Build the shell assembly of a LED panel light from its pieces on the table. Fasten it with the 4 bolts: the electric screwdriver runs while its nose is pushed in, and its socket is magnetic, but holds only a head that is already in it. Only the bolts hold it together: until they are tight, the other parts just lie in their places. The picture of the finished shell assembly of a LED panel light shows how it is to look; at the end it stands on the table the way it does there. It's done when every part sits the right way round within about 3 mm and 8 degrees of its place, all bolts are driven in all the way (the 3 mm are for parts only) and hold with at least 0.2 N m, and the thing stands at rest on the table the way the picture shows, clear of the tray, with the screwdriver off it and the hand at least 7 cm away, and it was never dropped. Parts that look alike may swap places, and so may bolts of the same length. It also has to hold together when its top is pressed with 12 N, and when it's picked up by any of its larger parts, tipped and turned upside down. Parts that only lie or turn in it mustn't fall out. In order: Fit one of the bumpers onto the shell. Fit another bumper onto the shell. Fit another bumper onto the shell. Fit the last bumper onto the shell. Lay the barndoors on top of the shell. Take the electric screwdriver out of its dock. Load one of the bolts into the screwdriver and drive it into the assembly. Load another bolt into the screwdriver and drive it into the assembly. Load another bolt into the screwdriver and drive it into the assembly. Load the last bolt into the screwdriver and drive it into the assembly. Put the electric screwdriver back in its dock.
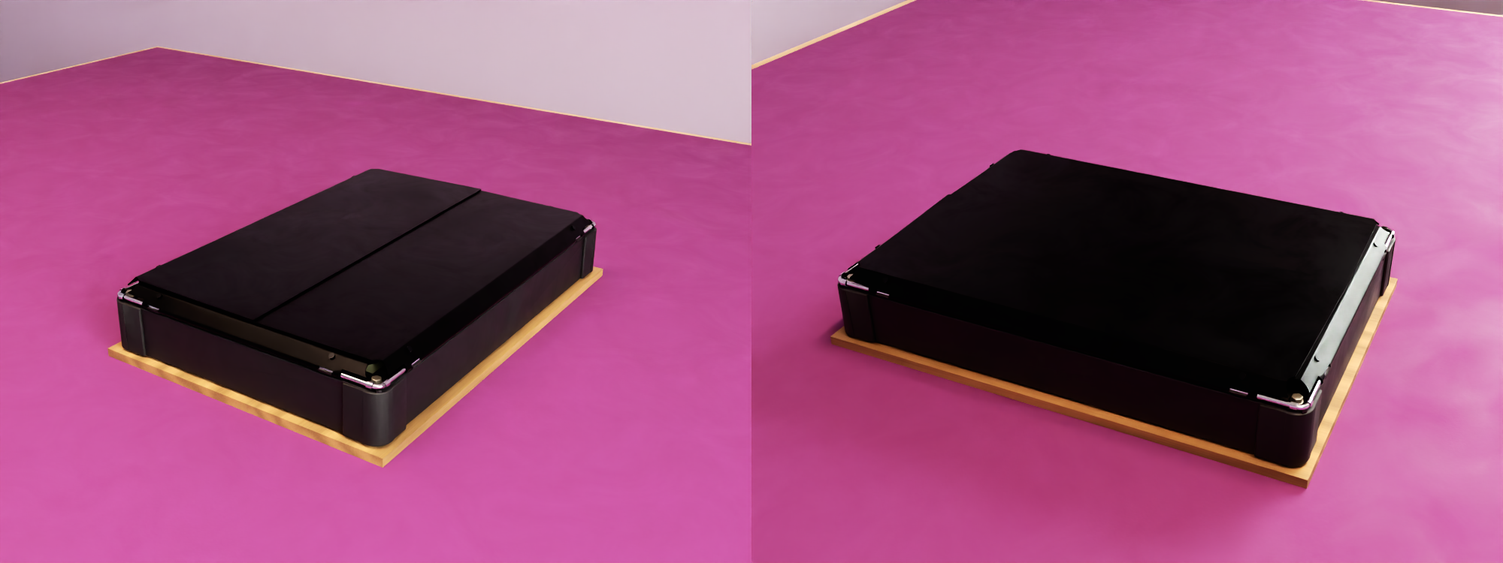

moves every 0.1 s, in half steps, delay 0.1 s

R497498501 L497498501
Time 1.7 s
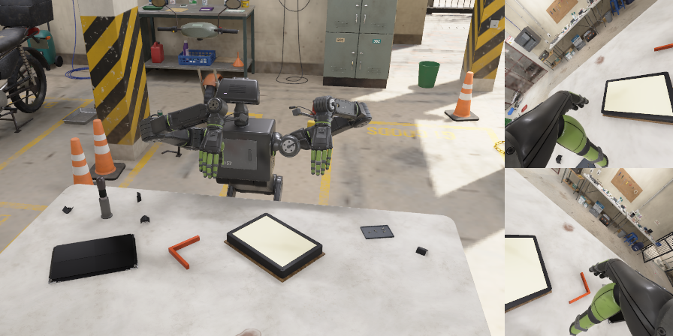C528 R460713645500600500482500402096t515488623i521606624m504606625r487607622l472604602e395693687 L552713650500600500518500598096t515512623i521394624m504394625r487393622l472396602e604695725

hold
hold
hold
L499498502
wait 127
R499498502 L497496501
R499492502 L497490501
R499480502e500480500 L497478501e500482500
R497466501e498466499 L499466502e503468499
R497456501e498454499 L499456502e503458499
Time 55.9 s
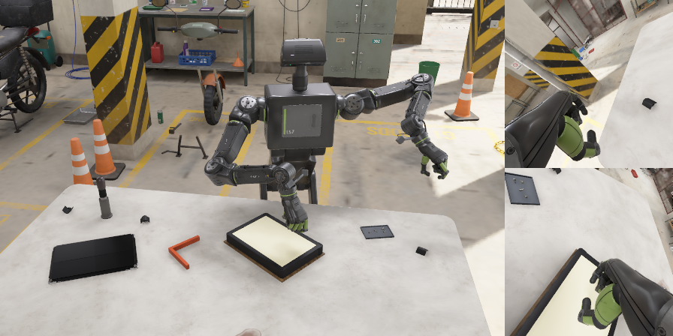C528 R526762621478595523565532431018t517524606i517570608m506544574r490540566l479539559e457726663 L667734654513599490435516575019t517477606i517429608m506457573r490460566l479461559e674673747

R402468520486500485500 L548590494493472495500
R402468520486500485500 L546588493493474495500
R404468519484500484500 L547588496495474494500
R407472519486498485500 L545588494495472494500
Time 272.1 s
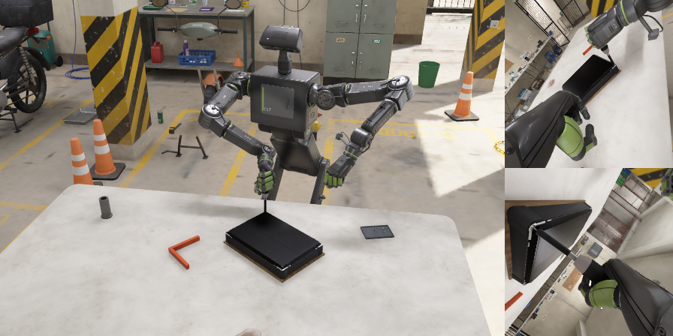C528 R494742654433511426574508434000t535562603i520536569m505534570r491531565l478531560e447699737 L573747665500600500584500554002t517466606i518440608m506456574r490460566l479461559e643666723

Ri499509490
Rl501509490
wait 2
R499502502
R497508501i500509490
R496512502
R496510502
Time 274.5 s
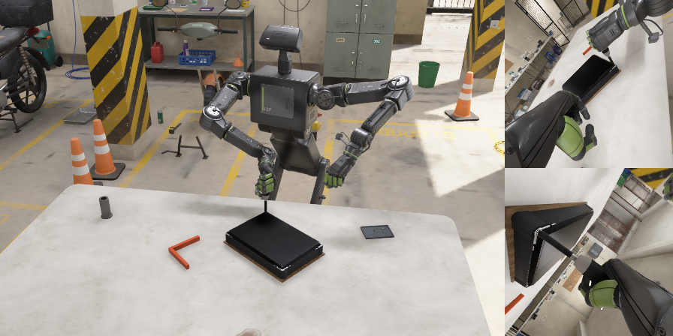C528 R495745654433511426574508434000t535562603i520536569m505534570r491531565l478531561e448701737 L573747665500600500584500554002t517466606i518440608m506456574r490460566l479461559e643666723

R499508504
hold
R498506503
R496506502i500509491m501511487
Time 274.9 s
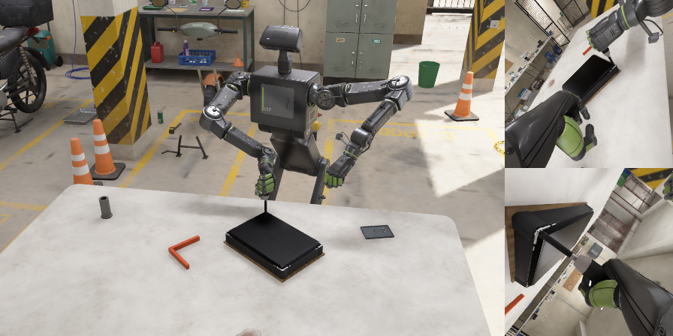C528 R495745654433511426574508434000t535562603i520536569m505534570r491531565l478531561e448702737 L573747665500600500584500554002t517466606i518440608m506456574r490460566l479461559e643666723

R496506502
R496508502
Rr499511484
R498506503
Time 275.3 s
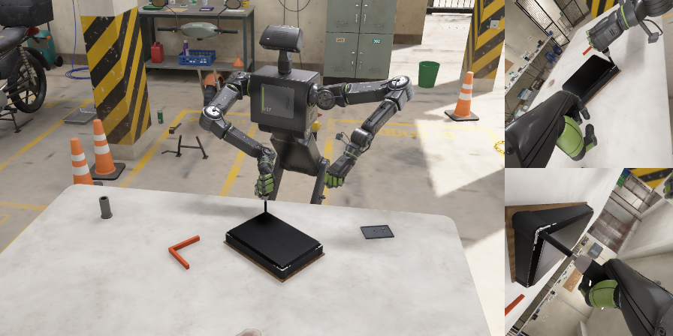C528 R495745654433512426575508434000t535562603i520536569m506534570r491531565l478531561e448702737 L573747665500600500584500554002t517466606i518440608m506456574r490460566l479461559e643666723

hold
R498506503m500512488
R498508503
hold
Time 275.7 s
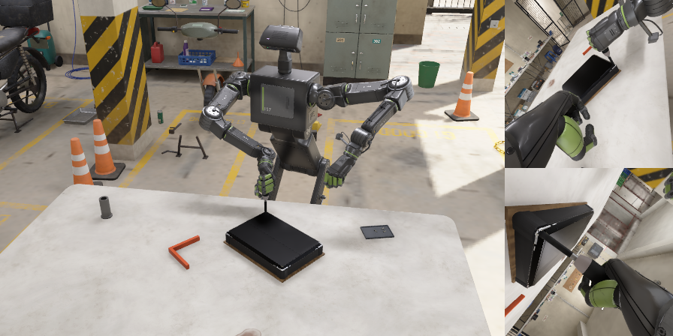C528 R494745654433512426575508434000t535562603i520536569m506534570r491531565l478531561e448702737 L573747665500600500584500554002t517466606i518440608m506456574r490460566l479461559e643666723

hold
Rl502509490
hold
Rm499512488
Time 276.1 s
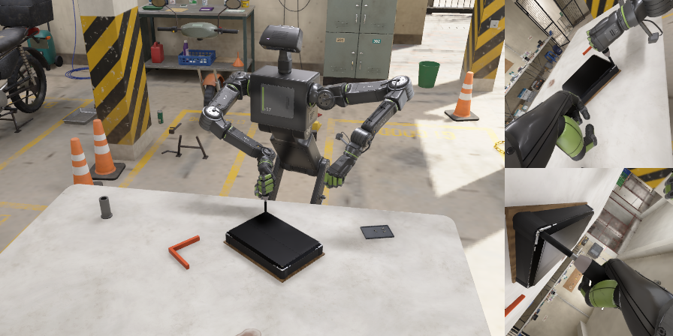C528 R494745654433512426575508434000t535562603i520536569m506534570r491531565l478531561e448702737 L573747665500600500584500554002t517466606i518440608m506456574r490460566l479461559e643666723

hold
R498508503
hold
Ri500509490l502509489
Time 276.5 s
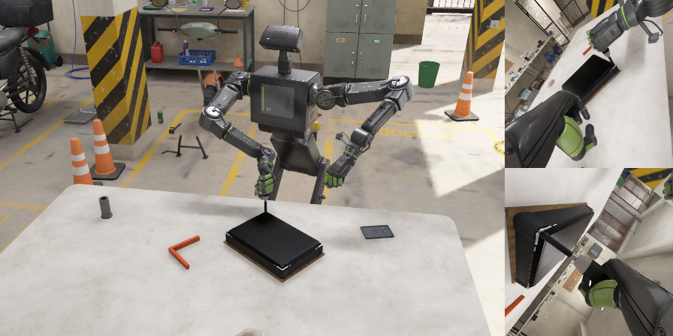C528 R495745654434512426575508434000t535562603i520536569m505534570r491531565l478531561e448702737 L573747665500600500584500554002t517466606i518440608m506456574r490460566l479461559e643666723

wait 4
Rm500511487
hold
hold
Rm501512488
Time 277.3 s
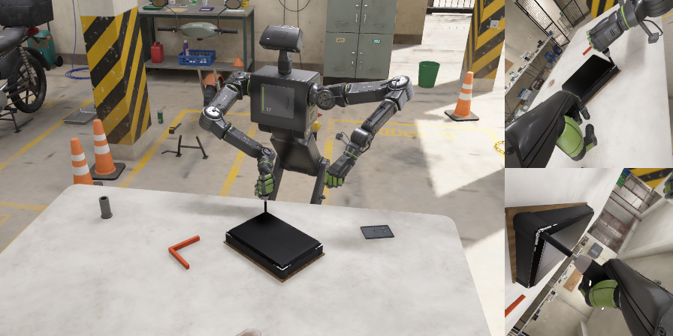C528 R494746654433512426575508434000t535562603i520536569m505534570r491531565l478531561e448702737 L573747665500600500584500554002t517466606i518440608m506456574r490460566l479461559e643666723

hold
hold
hold
hold
Rl501509490
Rm500512488
hold
hold
hold
hold
Rm499512488
hold
hold
hold
hold
hold
hold
Rm500512488
hold
hold
hold
hold
hold
Rm501512488
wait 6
Rm500512488
hold
hold
Rl502509490
hold
Rm499512488
hold
hold
hold
hold
hold
Rm500512488
hold
hold
R498506503
R498502503 L497502501
R498494503 L497506501502500501500
R498478503 L498508499502498504500
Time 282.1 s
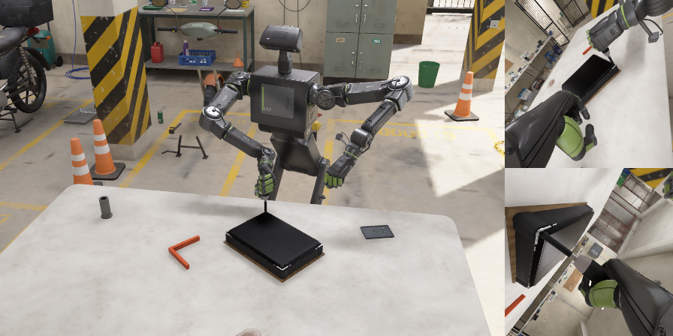C528 R494745654433512426575508434000t535562603i520536569m505534570r491531565l478531561e448702737 L573748665500600500584500554002t517466606i518440608m506456574r490460566l479461559e643666723

R494462505 L499512497502498504500
R481446514496502502500 L499516497503498502500
R461448525496504502500m500512488e469466510 L498520499505496503500
R439466536496508502500 L499524497505496503500
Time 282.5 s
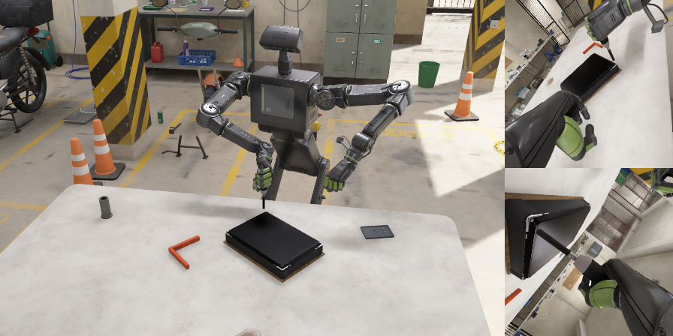C528 R492738656433510427574508433000t535562603i520536569m505534570r491531565l478531561e445698738 L573751663498600503583500556002t517466606i518440608m506456574r490460566l479461559e644670722

R422480543496512502500l501509490 L502528494507496505500
R412492547497514501500e446492533 L502532489507494505500
R409494544497514501500 L502534489507494505500
R409494544494514501500e447492539 L502534489508494506500
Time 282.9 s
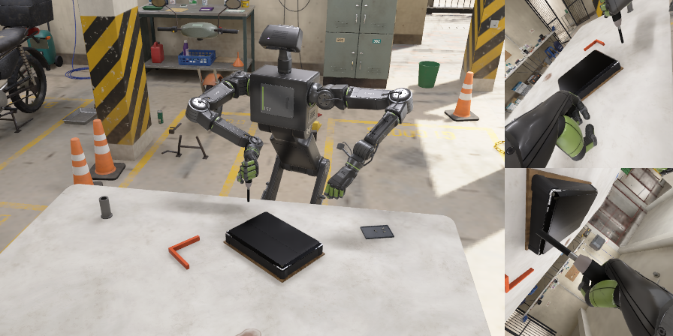C528 R475734665427507432568507427000t535562603i520536569m505534570r491531565l478531560e433694744 L573758661494600507581501559002t517466606i518440608m506456574r490460566l479461559e644678720

R408496546494516501500 L502534489507494507500
R408494549496516502500 L502534489507494507500
R410490550496514502500i500509490e451488551 L502532489507494505500
R410494550497514501500 L501538491507496505500
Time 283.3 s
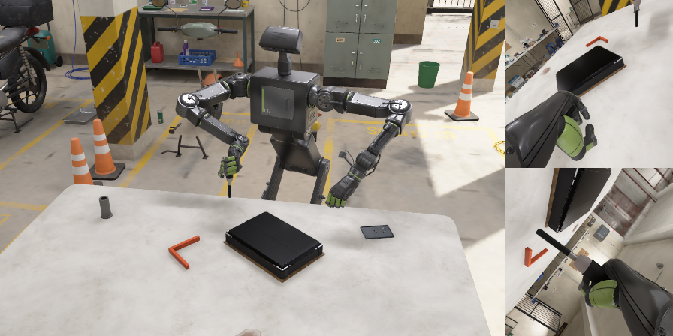C528 R455733675420504440560506420000t535562603i520536569m505534570r491531565l478531560e421693754 L574766659488598513578501563002t517466606i518440608m506456574r490460566l479461559e645689719

R408492549496514499500e456490557 L504536491505496506500
R408494549494514501500 L504532491507494505500
R408494549496514502500e463492562 L501528491507494505500
R407496548497516501500r498511484 L500524493505496503500
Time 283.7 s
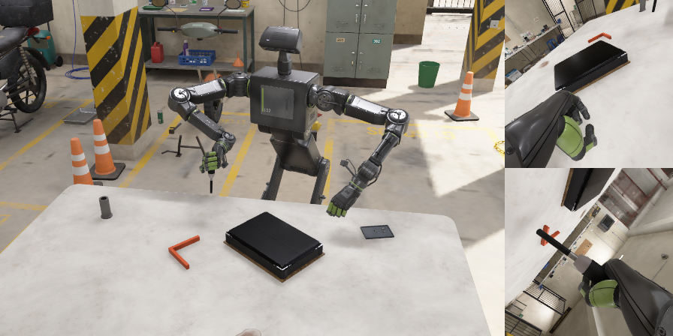C528 R435732686414501448552503414000t535562603i520536569m505534570r491531565l478531560e411691767 L574774656484597518576500565002t517466606i518440608m506456574r490460566l479461559e643700719

R411496546497514501500e466508571 L502520494503498502500
R414500545497514501500 L501516496503498502500
R423496542496512502500 L500510500502498504500
R443490531494508501500r499511484 L501502498501498503500
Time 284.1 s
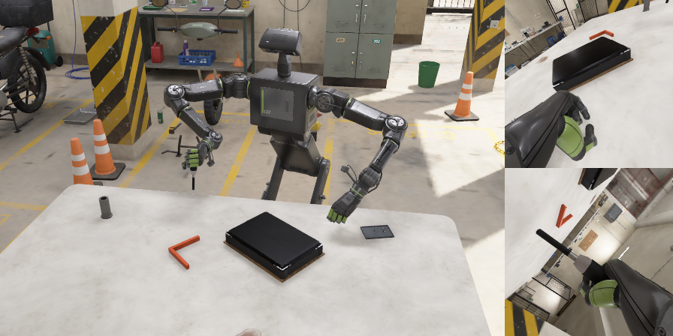C528 R416732695409499458542502409000t535562603i520536569m505534570r490531565l478531560e403692783 L574779655481596521574500567002t517466606i518440608m506456574r490460566l479461559e642708719

R464498521498506499500 L502506501502498501500
R483498510 L500502500
hold
hold
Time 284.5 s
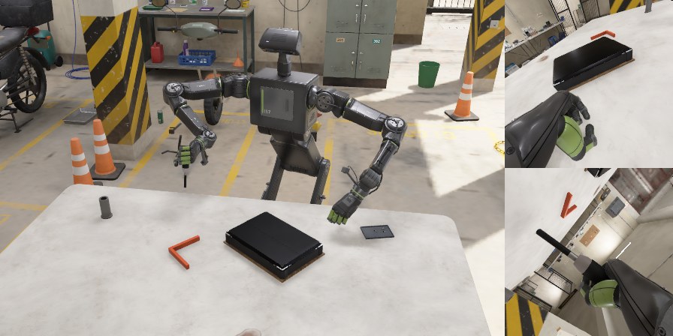C528 R409732699408498461539501408000t535562603i520536569m505534570r491531565l478531560e401692790 L574780655480596521574500568002t517466606i518440608m506456574r490460566l479461559e641709719

hold
Rr500511484
B504503508
B513510523
B523518541
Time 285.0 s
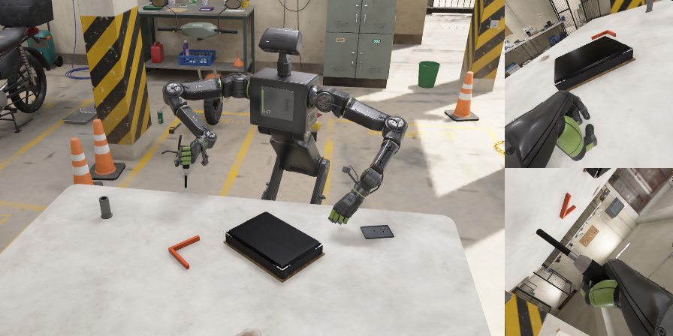C528 R410732696409498459541500409000t535562603i520536569m505534570r491531565l478531560e401692788 L577779655480596521573500569002t517466606i518440608m506456574r490460566l479461559e642709719

Ri500508489 B531525555
B534528562
B534527560
B529523551
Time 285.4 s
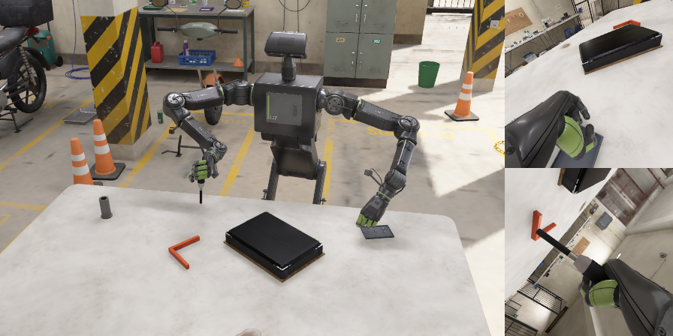C528 R432732660417498445555501417000t535562603i520536569m505534570r491531565l478531560e407692754 L603780646477596518560500580002t517466606i518440608m506456574r490460566l479461559e655709721

Ri500509490 B521517538
Rr499511484 B510508520
hold
hold
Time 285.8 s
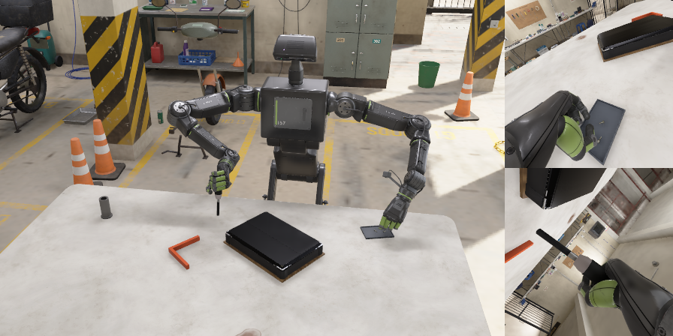C528 R448732642422498437563501422000t535562603i520536569m505534570r491531565l478531560e415692728 L619780644475595515553500585002t517466606i518440608m506456574r490460566l479461559e666708725

hold
hold
hold
hold
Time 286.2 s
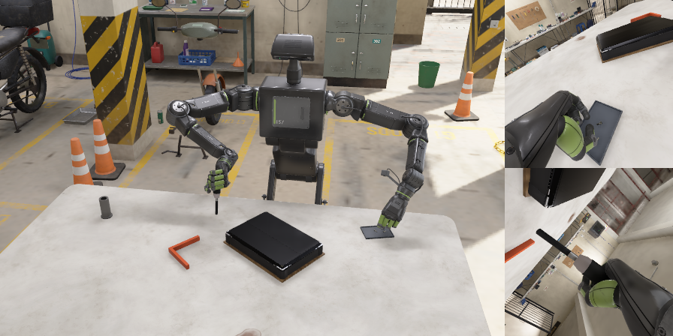C528 R447732643422498437563501422000t535562603i520536569m505534570r491531565l478531560e415692728 L618780645475596515553500585002t517466606i518440608m506456574r490460566l479461559e665709725

hold
hold
hold
hold
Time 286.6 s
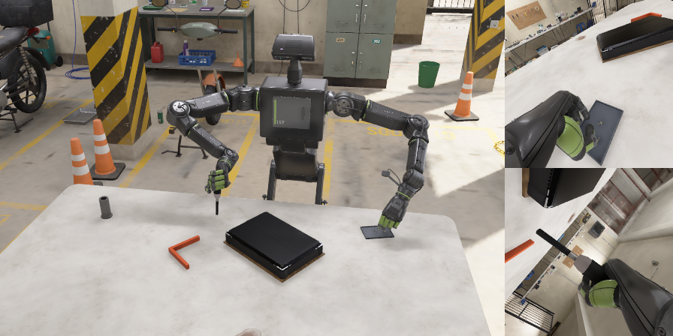C528 R447732643422498437563501422000t535562603i520536569m505534570r491531565l478531560e415692728 L618780645475596515553500585002t517466606i518440608m506456574r490460566l479461559e665709725

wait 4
L498500503
L495504504500496500500
L491510506500492500500
L488516507500490500500
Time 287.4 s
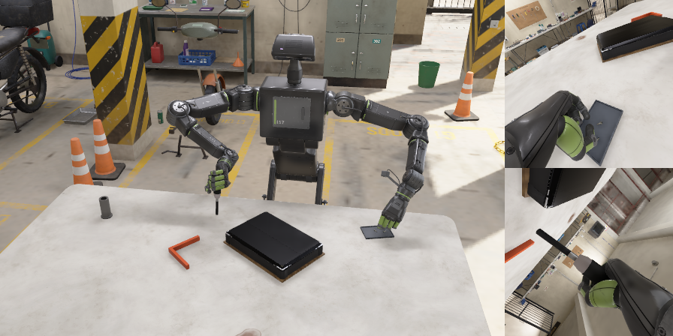C528 R447732643422498437563501422000t535562603i520536569m505534570r491531565l478531560e415692728 L618780645475596515552500585002t517466606i518440608m506456574r490460566l479461559e665709725

L485522507500490500500
Rr498511484 L487526505500490500500
L491522503
L493516503
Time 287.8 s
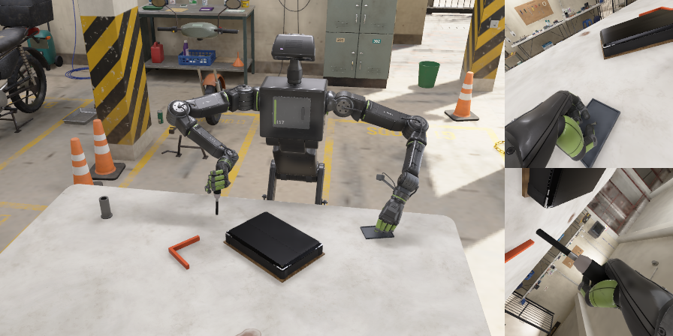C528 R447732643422498437563501422000t535562603i520536569m505534570r491531565l478531560e415692728 L615785646474596513545500589002t517466606i518440608m506456574r490460566l479461559e665711725

L496510502500498500500
Rr499511484 L499504502
hold
L501498503
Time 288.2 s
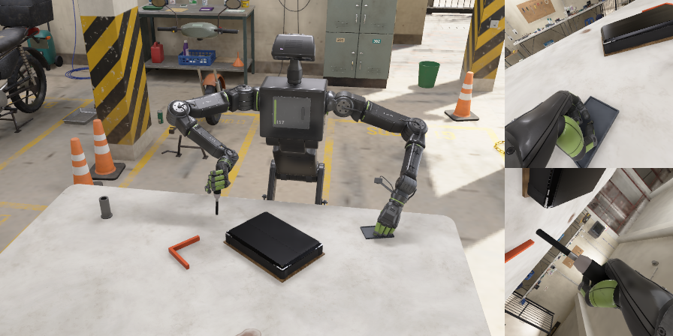C528 R447732643422498437563501422000t535562603i520536569m505534570r490531565l478531560e415692728 L614788646473596513544500590002t517466606i518440608m506456574r490460566l479461559e664713725

hold
hold
Ri500509491
Rr500511484 L499498502
L499500502
Rm501511488 L499502502
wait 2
Lt500500501
Rr499511484
Rm500512488
Lt500496500i500505500
Rm499512488 L499500502
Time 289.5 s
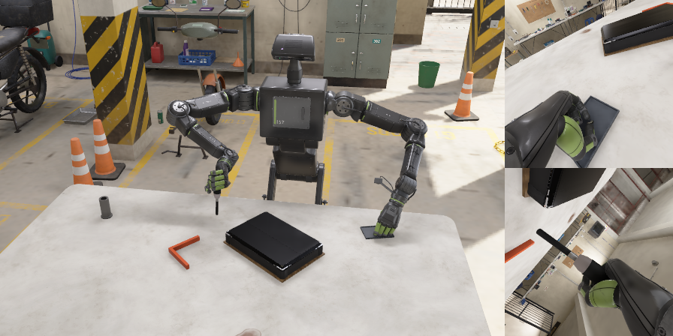C528 R447732643422498437563501422000t535562603i520536569m506534570r491531565l478531560e415692728 L615788646474596513544500590002t518465606i518441608m506456574r490460566l479461559e664713725

Li501505500
Li501505500
Rl501510491 L499498504t500499500
L499494504t500497500
